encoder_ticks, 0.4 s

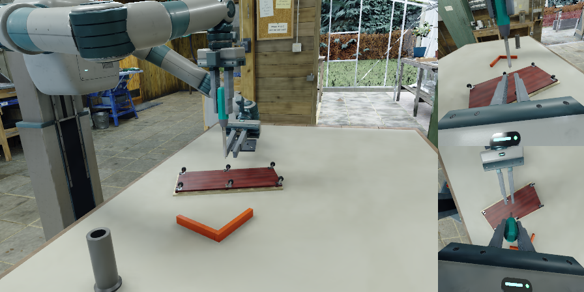R joints 84 24 -79 99 -94 99 1, 600 -75 989, 0 0 -100, 96 -28 0, 28. L joints 48 34 -72 85 -49 41 -84, 600 -21 840, 0 -95 -30, -100 -1 2, 19. Torso joints 718. Base. Camera 882 -897 1156, -33 89 -30, 94 33 -5
3003,2324,1151,3180,974,3179,2055,28,2599,2434,1232,3016,1494,2516,1094,19,718,0,0,2048

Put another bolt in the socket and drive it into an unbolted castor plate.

2998,2333,1152,3230,977,3181,2097,0,2903,2504,901,3177,1194,2473,1687,26,718,0,0,2048
